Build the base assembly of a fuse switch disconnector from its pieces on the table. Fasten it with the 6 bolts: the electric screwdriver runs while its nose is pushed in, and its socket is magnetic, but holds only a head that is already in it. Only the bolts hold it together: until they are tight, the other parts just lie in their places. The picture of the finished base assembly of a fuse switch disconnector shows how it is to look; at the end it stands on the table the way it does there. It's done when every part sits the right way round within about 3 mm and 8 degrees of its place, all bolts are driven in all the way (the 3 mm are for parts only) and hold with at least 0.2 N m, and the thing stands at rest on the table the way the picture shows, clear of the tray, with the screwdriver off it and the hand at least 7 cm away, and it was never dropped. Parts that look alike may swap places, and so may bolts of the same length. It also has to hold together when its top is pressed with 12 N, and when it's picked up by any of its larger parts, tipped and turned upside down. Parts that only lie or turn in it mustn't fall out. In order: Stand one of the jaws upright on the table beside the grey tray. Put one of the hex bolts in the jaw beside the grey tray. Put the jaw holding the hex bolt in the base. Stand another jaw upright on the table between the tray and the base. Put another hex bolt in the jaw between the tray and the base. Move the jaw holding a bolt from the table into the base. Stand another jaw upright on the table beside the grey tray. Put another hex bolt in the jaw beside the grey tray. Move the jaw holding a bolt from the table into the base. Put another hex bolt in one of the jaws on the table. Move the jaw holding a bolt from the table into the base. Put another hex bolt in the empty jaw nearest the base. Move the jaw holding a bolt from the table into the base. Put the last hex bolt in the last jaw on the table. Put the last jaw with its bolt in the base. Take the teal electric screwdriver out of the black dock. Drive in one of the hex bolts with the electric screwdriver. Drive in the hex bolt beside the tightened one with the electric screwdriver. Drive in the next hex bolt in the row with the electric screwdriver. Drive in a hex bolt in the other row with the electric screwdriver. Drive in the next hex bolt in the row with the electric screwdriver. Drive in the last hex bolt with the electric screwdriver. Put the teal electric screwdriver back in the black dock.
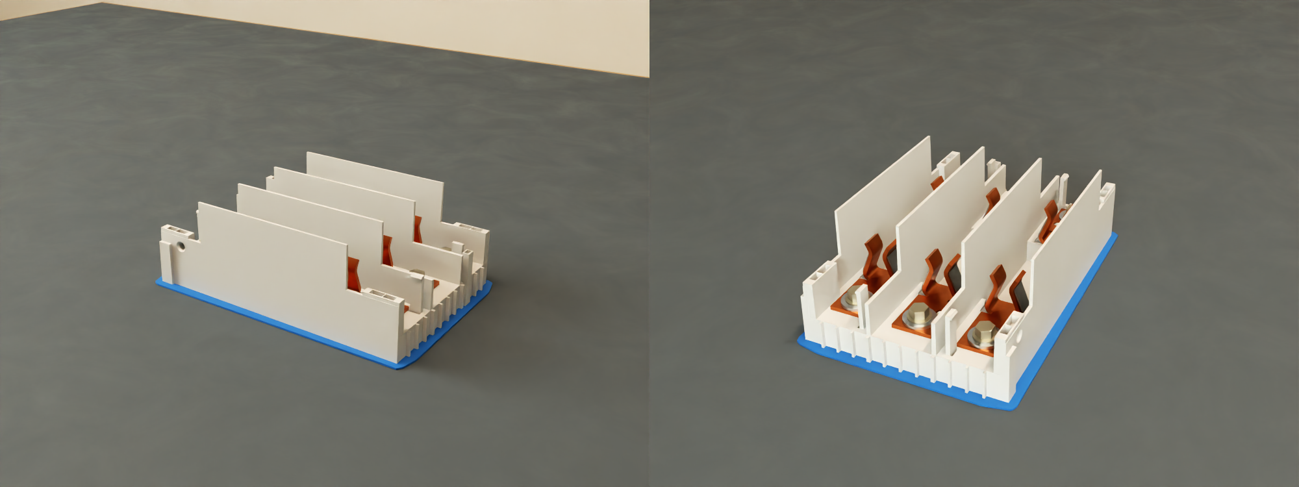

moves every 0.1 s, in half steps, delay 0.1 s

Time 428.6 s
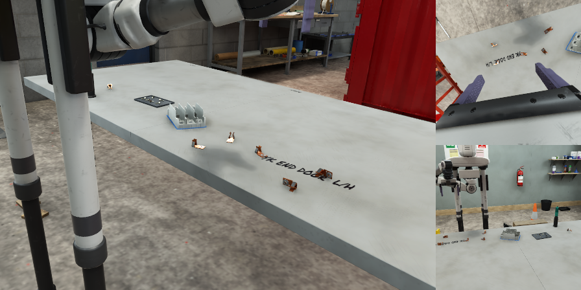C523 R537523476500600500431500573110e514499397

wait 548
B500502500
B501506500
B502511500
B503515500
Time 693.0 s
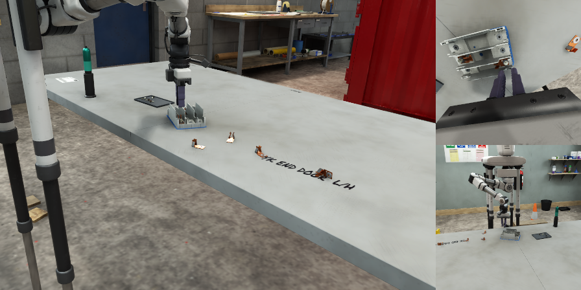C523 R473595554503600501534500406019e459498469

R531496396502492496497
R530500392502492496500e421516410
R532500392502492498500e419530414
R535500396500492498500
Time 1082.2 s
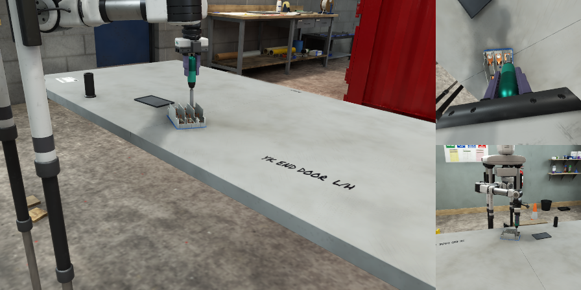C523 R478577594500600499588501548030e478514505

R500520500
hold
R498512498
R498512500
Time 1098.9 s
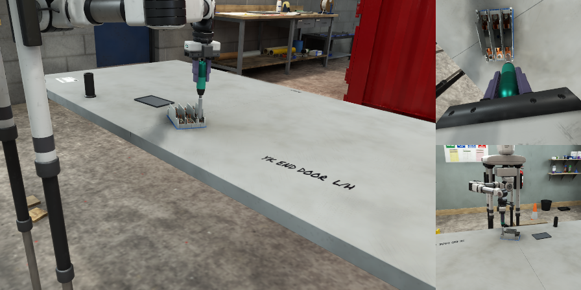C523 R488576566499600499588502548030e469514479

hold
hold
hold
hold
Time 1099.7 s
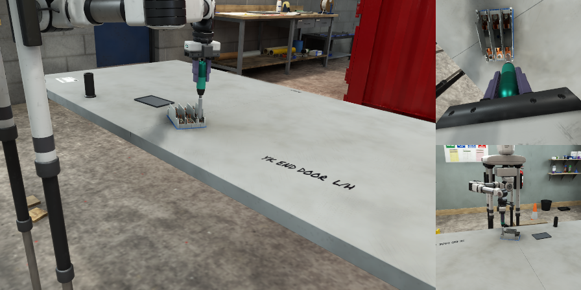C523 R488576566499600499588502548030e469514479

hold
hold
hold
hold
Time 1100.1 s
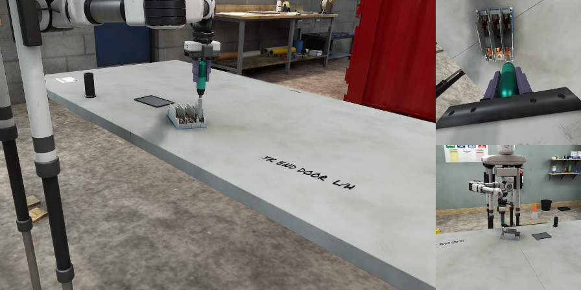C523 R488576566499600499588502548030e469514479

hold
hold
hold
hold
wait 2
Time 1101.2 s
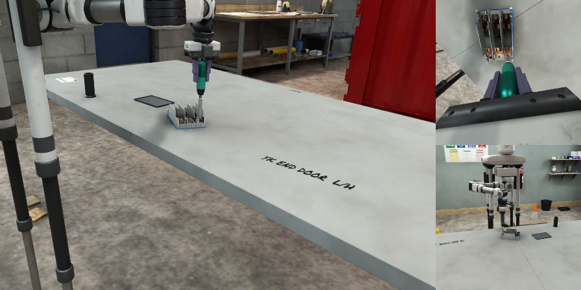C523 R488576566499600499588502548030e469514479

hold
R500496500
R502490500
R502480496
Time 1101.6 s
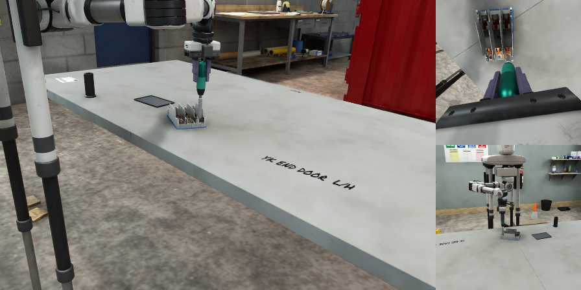C523 R488575566499600500588501548030e469514478

R502474494
R502476494
R502484496
R502492496
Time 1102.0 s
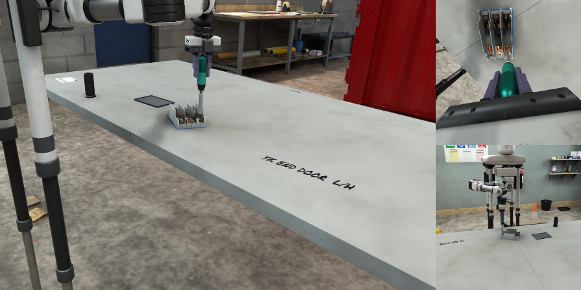C523 R489571565499600500588501548030e468512478

R500496498
hold
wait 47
R498500504
R494502506
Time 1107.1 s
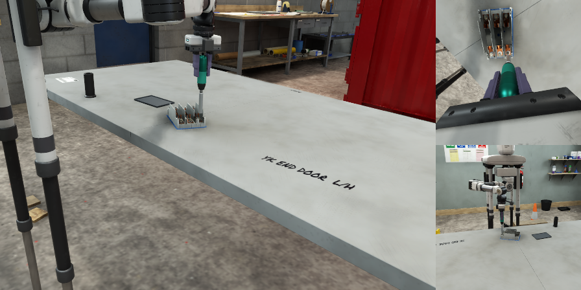C523 R489571565499600500588501548030e468512478

R494506506
R494510506
R496514504
R496514502
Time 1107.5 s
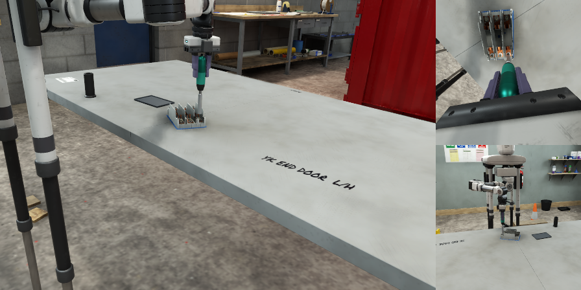C523 R487573566499600500588501548030e469513478

R498510500
R500506500
hold
hold
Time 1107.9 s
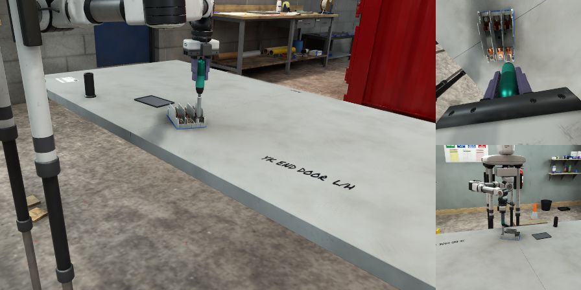C523 R487575567499600500588501548030e469514478

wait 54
R498500500
R496500500
R496500500
R498500500
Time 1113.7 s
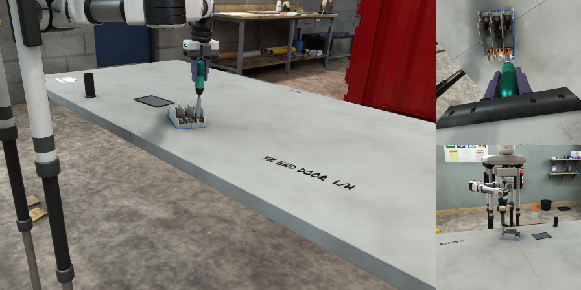C523 R487575567499600500588501548030e469514478

hold
R502500500
R502500500
R502500500
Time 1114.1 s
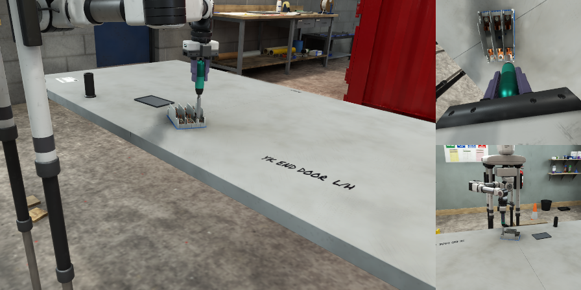C523 R487576567499600500588501548030e469514478

R502500500
R504500500
R504500498
hold
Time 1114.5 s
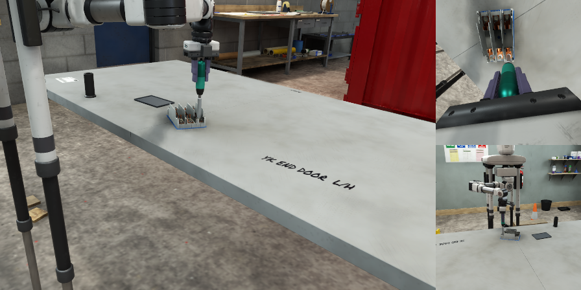C523 R488576566499600500588501548030e469514479

hold
R500500500
hold
hold
hold
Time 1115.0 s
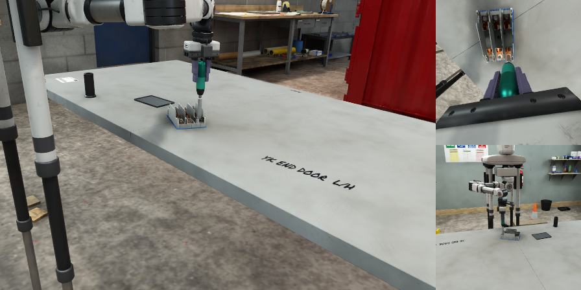C523 R488576566499600500588501548030e469514478

hold
hold
hold
hold
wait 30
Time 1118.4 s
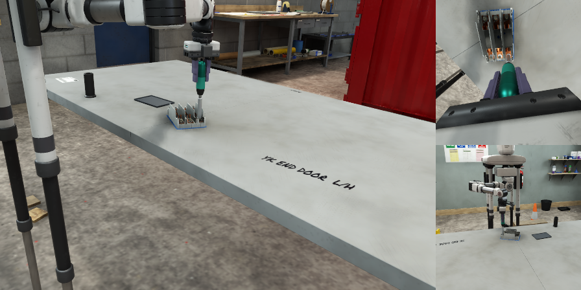C523 R488576566499600500588501548030e469514478

hold
hold
hold
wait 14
R502502498
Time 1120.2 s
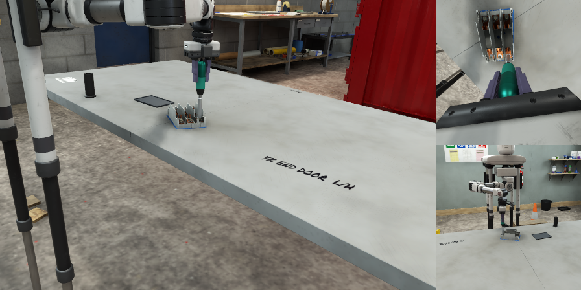C523 R488576566499600500588501548030e469514478

R502504498e500512498
R502506500
R502508500
R502510500
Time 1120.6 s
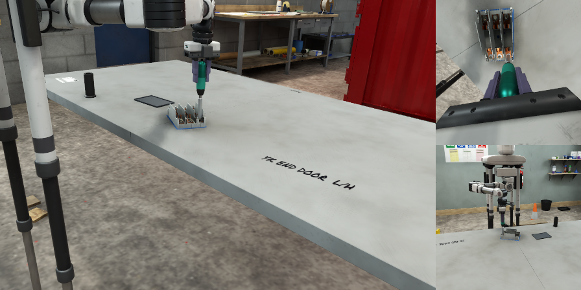C523 R488577566499600499588501548030e469516478

R502508500
R500508500
R500510502
R498512502
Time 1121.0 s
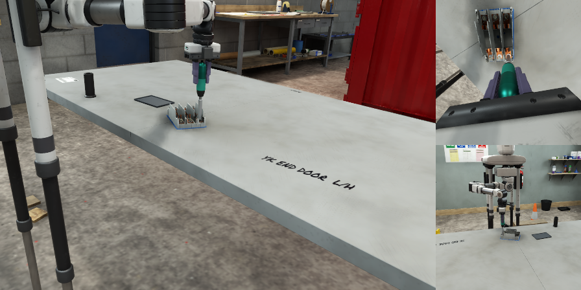C523 R488578566498600500588502548030e469516478

hold
R498510500
R500510502
hold
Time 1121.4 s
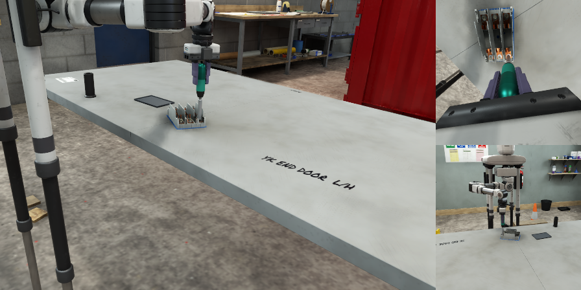C523 R488578566499600499588501548030e469516479

R500510502
hold
R500512500
hold
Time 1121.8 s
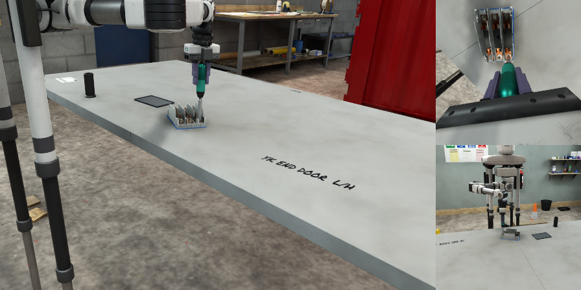C523 R488578566499600499588501548030e469516479

R500512502
hold
R500512502
hold
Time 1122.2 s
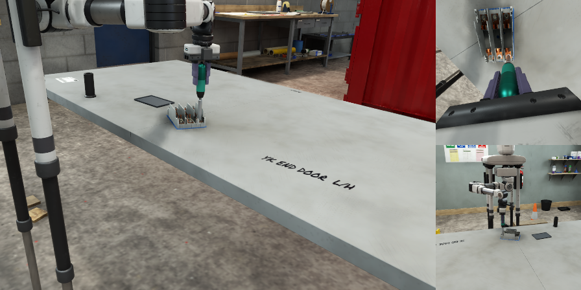C523 R488578566499600499588502548030e469516479

R500512500
hold
hold
hold
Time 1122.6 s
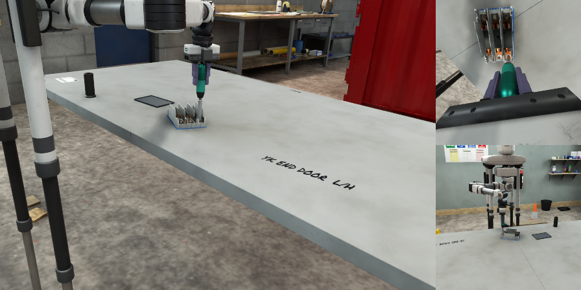C523 R488579566499600499588501548030e469517479

R500512500
hold
R500512502
R500512502
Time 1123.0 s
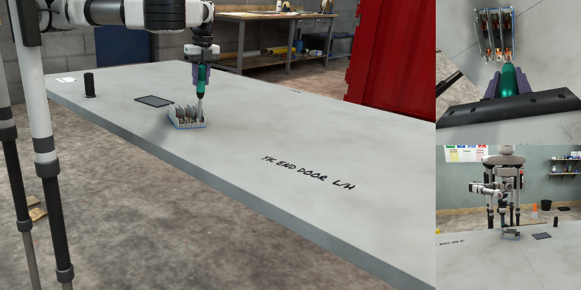C523 R488579566499600499588501548030e469517479

R500514502
hold
hold
hold
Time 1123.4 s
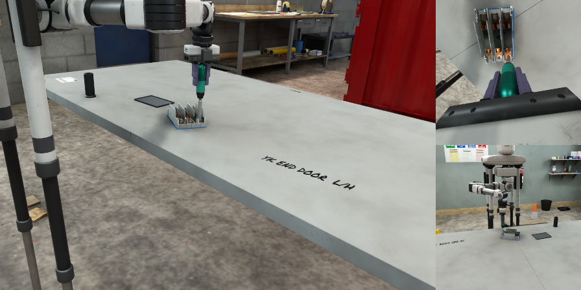C523 R488579566499600499588501548030e469517479

hold
hold
R500512500
hold
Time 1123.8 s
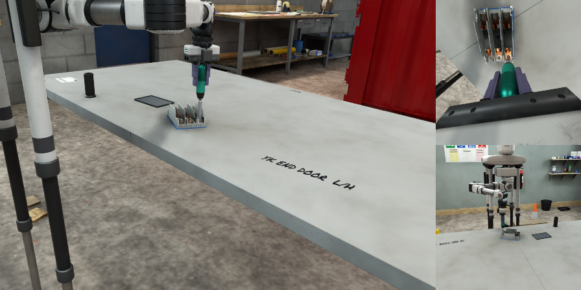C523 R488579566499600499588501548030e469517479

hold
hold
R500512502
hold
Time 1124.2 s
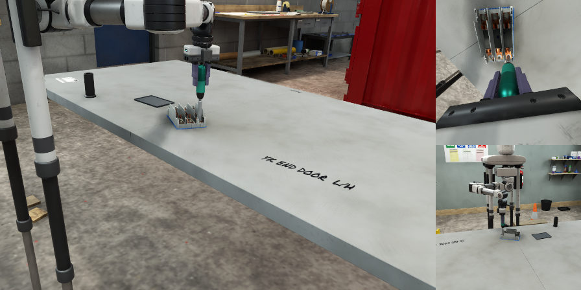C523 R488579566499600499588501548030e469517479

hold
hold
hold
hold
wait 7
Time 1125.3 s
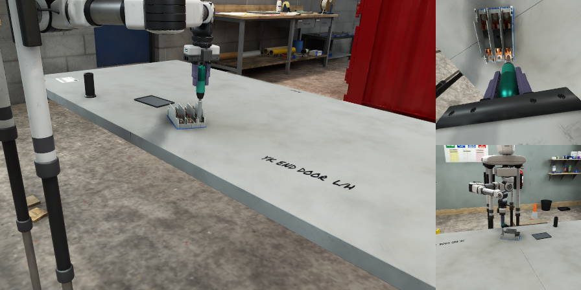C523 R488579566499600499588501548030e469517479

hold
hold
hold
hold
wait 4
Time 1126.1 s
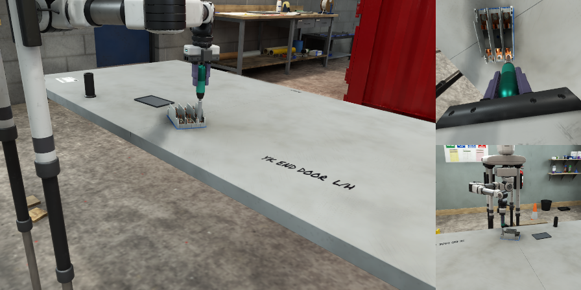C523 R488579566499600499588501548030e469517479

hold
hold
hold
hold
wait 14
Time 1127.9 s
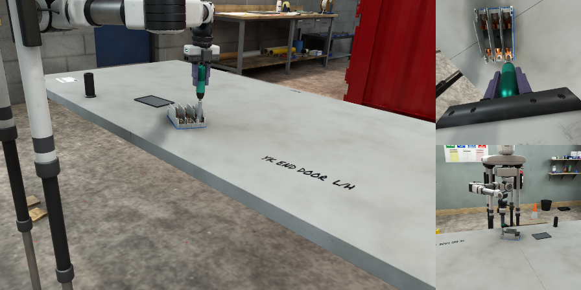C523 R488579566499600499588501548030e469517479

hold
hold
hold
hold
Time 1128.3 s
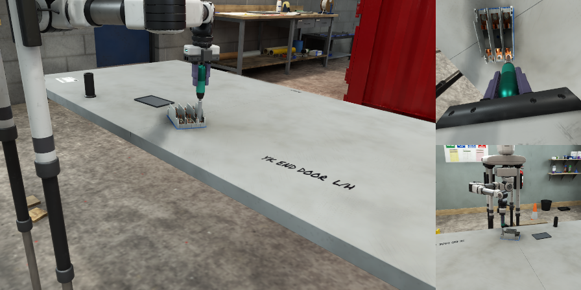C523 R488579566499600499588501548030e469517479

hold
hold
hold
hold
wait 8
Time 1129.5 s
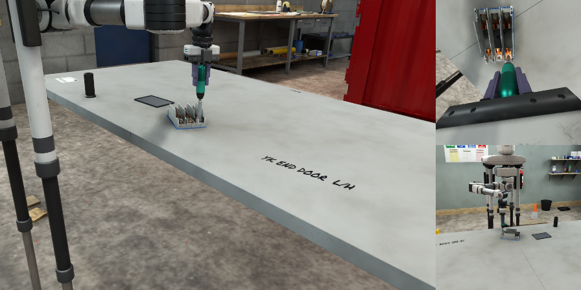C523 R488579566499600499588501548030e469517479

hold
hold
hold
hold
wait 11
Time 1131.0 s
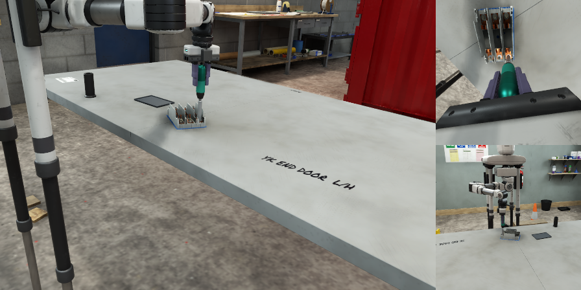C523 R488579566499600499588501548030e469517479

hold
hold
hold
hold
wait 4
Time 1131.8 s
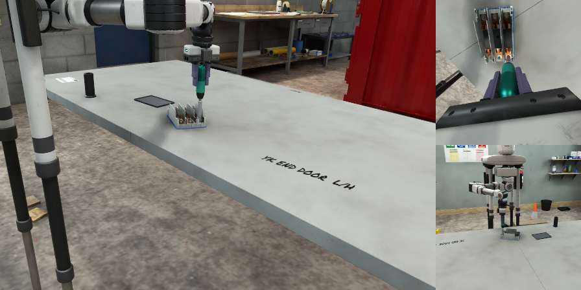C523 R488579566499600499588501548030e469517479

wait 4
R500510502
R500508502
R500500502
R500488502
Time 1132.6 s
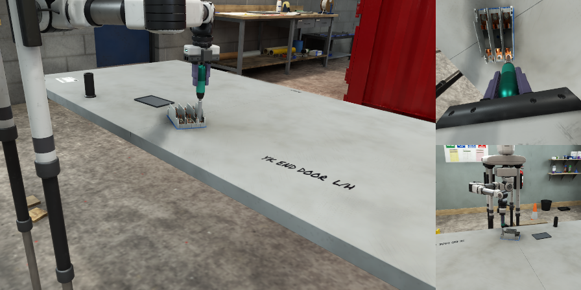C523 R488579566499600499588501548030e469517479

R500472502
R500452502
R498428502
R498412500
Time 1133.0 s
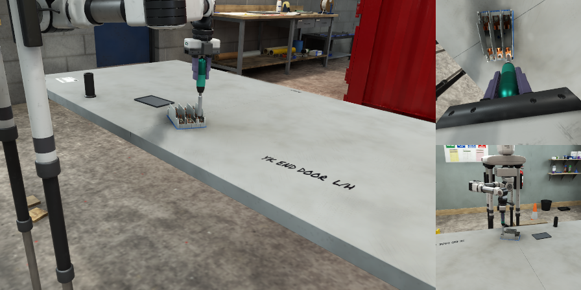C523 R488570567499600500588501548030e469512479

R494408498502500498500
R489414491
R479442483
R467484478
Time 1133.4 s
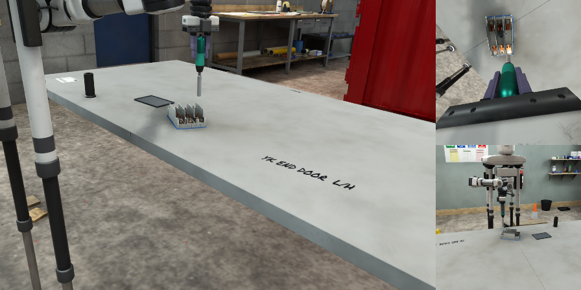C523 R485554565500600501588500548030e466504477

R467528480
R479562485
R492570492
R496556498
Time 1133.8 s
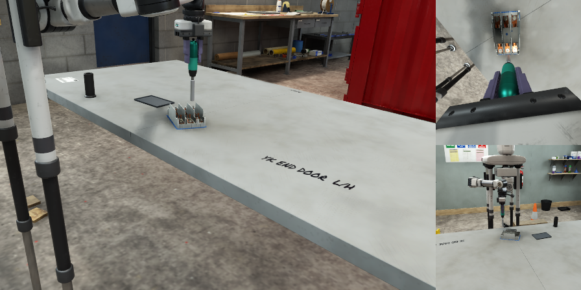C523 R481563562500600500588500548030e465509473

R498534498
hold
hold
hold
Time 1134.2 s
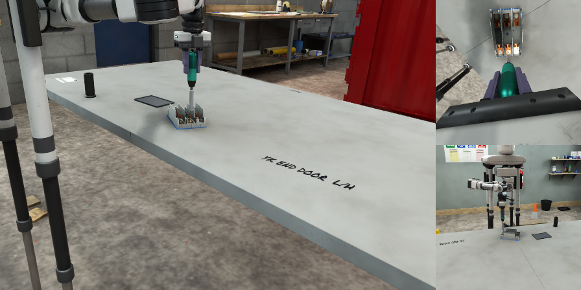C523 R480568562500600501588500548030e465511472

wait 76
R500500500
R500504502
R498510504
R496518504
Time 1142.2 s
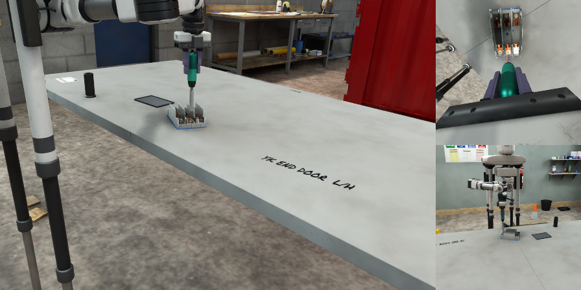C523 R480569562500600500588500548030e465511473

R496522502
R496524502
R498520502
R498514502
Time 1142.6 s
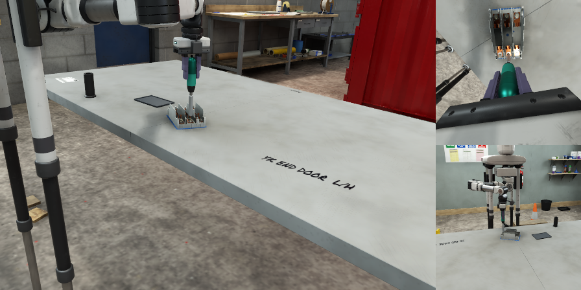C523 R480574563500600501588500548030e466513473

R498508500
R498504500
R500500500
hold
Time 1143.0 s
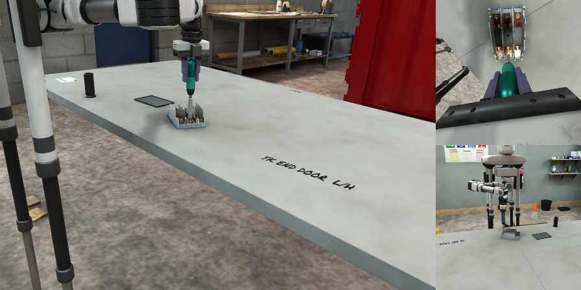C523 R480575563500600500588500548030e466514473

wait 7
R500500498
hold
R500502500
R502502500
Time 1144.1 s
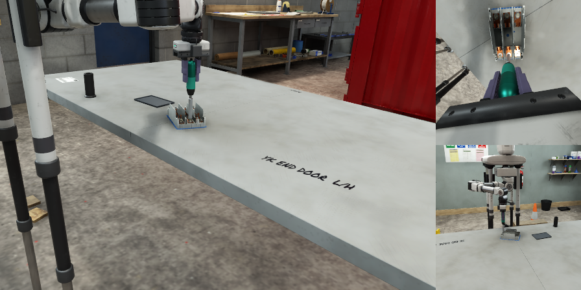C523 R480575562500600500588500548030e466514473

R502504500
R500502500
R500502502
R500502504
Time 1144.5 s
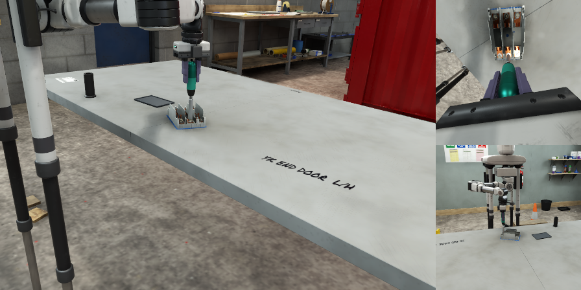C523 R480576563500600501588500548030e466514473

R500502506
R498502506
R498502506
hold
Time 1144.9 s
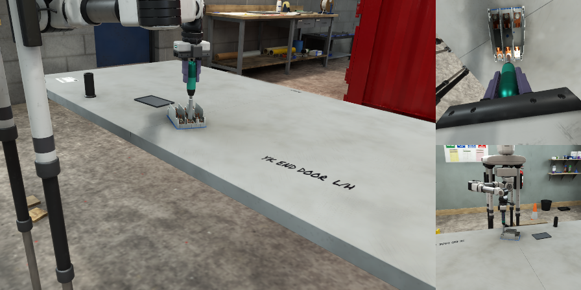C523 R480576564500600500588500548030e467515474

hold
hold
hold
hold
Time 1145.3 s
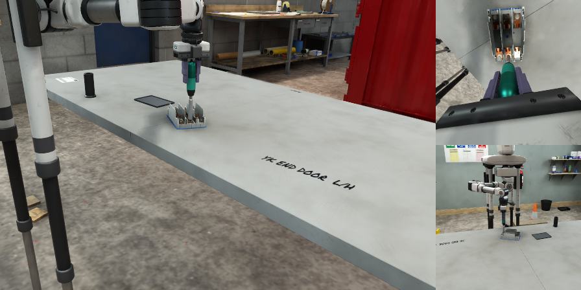C523 R480576564500600500588500548030e467514474

hold
hold
R500498502
hold
hold
